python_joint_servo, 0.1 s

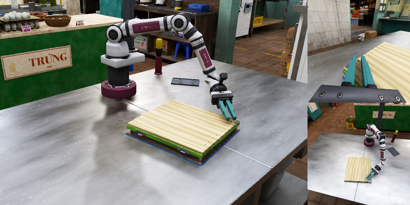R joints -26 71 81 -129 77 -46, 591 53 65, 77 -59 -25, -62 -78 -6, 13. Camera 1113 -875 559, -65 65 -40, 70 71 2
arm.servo_j([-0.451, 1.237, 1.420, -2.248, 1.341, -0.797])
arm.gripper.move(0.013)

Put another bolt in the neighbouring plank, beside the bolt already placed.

arm.servo_j([-0.504, 1.181, 1.429, -2.114, 1.378, -0.820])
